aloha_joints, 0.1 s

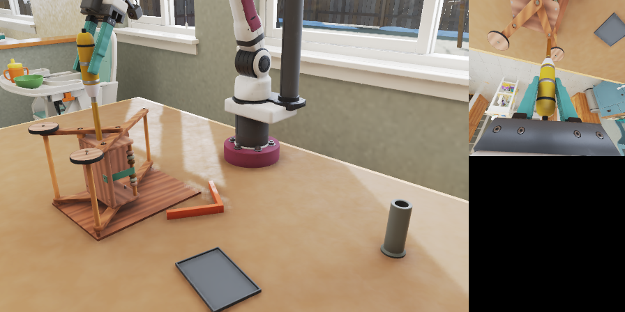R joints 2 13 87 -8 60 -32, 497 12 1110, 50 9 -86, -19 98 0, 31. Camera 865 758 1261, -66 -64 -40, -69 72 0
[0.030, 0.221, 1.517, -0.134, 1.039, -0.558, 0.39]

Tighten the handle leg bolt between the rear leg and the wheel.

[0.032, 0.209, 1.536, -0.129, 1.030, -0.560, 0.01]
